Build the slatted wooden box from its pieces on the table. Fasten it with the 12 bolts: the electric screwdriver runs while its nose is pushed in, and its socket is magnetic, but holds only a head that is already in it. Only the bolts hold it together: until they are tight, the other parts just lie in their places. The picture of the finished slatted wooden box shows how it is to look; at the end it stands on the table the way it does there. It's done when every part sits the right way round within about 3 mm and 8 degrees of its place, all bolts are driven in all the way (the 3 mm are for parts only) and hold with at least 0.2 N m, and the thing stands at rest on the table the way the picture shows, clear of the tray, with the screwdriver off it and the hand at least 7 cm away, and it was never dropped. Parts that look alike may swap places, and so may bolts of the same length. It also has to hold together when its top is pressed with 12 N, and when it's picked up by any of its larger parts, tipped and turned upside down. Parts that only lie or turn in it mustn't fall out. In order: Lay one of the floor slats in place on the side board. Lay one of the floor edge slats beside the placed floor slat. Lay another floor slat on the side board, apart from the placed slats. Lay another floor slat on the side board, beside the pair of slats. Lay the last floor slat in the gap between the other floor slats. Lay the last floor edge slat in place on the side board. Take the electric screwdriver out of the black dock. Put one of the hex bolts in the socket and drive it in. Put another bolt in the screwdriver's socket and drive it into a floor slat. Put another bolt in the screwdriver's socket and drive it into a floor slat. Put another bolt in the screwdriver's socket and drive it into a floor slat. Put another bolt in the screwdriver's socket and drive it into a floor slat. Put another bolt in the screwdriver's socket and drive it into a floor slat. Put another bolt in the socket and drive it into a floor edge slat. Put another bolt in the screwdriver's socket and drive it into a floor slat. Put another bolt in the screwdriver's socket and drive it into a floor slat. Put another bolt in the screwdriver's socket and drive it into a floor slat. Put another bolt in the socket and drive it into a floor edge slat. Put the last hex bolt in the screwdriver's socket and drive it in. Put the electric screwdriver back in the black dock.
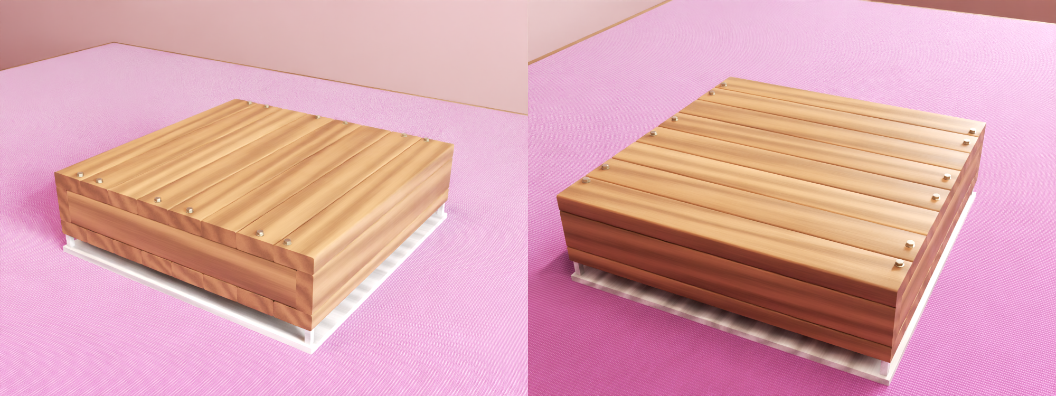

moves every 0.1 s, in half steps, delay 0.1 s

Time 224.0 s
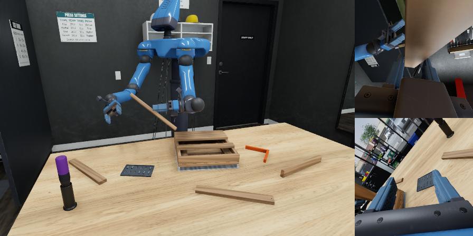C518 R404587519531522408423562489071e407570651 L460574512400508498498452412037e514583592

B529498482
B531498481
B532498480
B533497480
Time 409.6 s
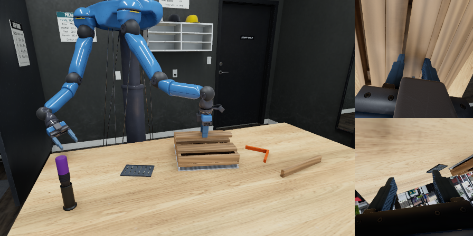C518 R354620503568564464562477575071e327544593 L534610511499599517491483598037e472540550

L503526503
L503524500
L501520498
L500514500
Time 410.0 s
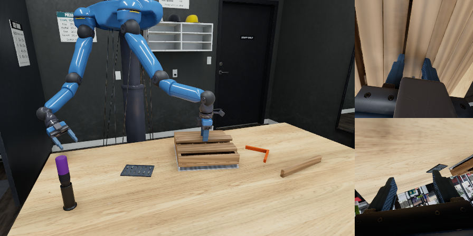C518 R354620503568564464562477575071e327544593 L534616511499598518491482598037e474538548

L500506500
L500502497
L499502494496500499500
L501502496488500498500
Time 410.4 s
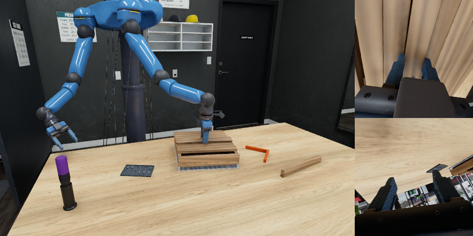C518 R354620503568564464562477575071e327544593 L534617510499599517491483598037e474538548

L500504500481500498500
L502506501474500497500
L499506502478500498500
hold
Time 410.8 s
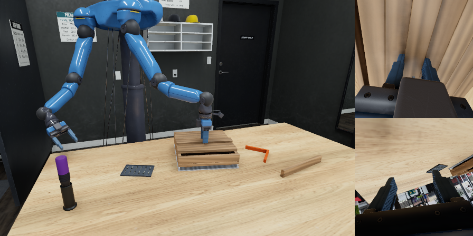C518 R354620503568564464562477575071e327544593 L534618510501600501491499600037e470543555

L500500500
hold
hold
hold
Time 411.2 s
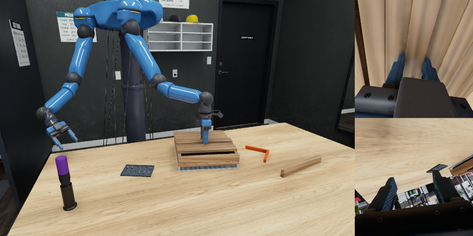C518 R354620503568564464562477575071e327544593 L534619510500600501491499600037e470544555

hold
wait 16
L500500500
L497504500
L497506500499500502500
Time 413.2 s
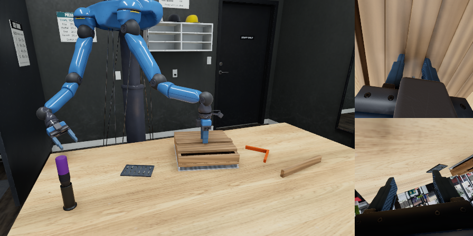C518 R354620503568564464562477575071e327544593 L534619510501600501491500600037e470544555

L500506500
hold
L500502500
hold
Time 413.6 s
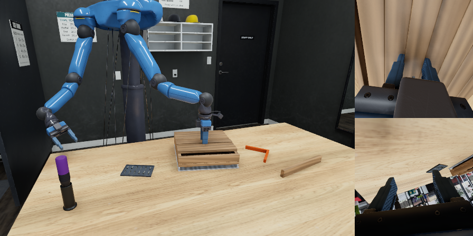C518 R354620503568564464562477575071e327544593 L534619510500600500491500600037e470543555

hold
hold
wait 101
L500502500500500500514
L500502500500500500509
